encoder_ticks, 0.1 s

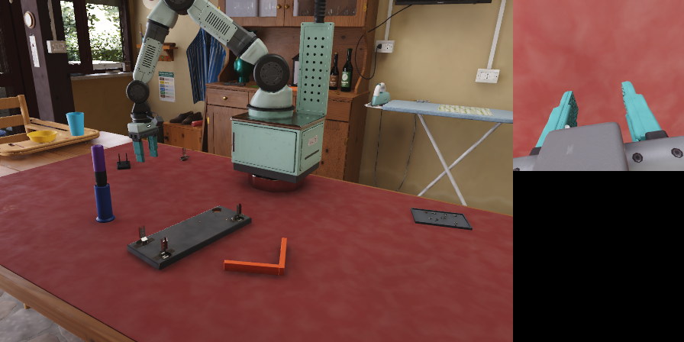R joints 63 47 7 113 -13 24 41, 233 -386 850, -3 5 -100, -100 -6 3, 55. Camera 1125 572 1240, -82 -47 -33, -51 86 2
2760,2581,2128,3335,1898,2321,2514,55

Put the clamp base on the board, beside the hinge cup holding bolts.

2801,2606,2110,3257,1944,2360,2538,55
